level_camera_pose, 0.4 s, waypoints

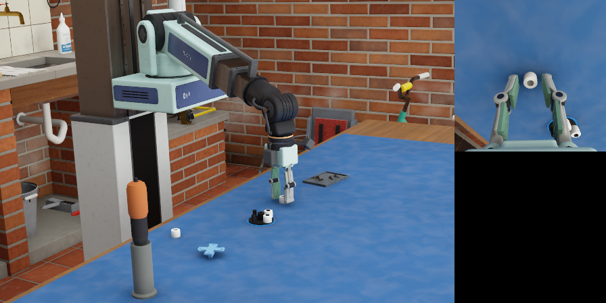R 115 598 1848, 0 100 0, 62 0 -79, 36. Base. Camera 1379, -1 25 97, 100 4 0
R529650712500600500562500421036 B500500500

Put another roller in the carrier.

R529650712500600500562500421009
